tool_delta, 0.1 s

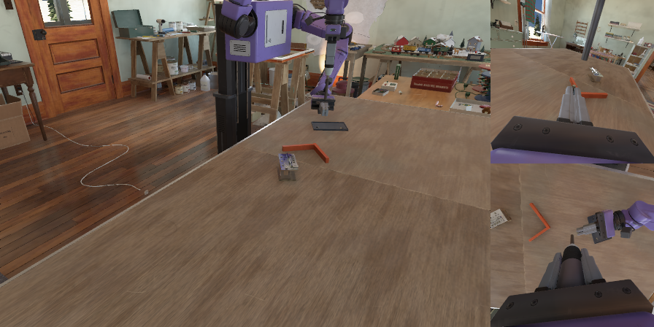R 309 215 1278, 0 100 1, 22 -1 98, 34. L 318 422 1309, -11 10 -99, -99 -4 10, 2. Base. Camera 524, 0 45 89, 100 0 0

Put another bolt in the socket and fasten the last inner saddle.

R498511497501500500467 L505507510485499505498 B500500500
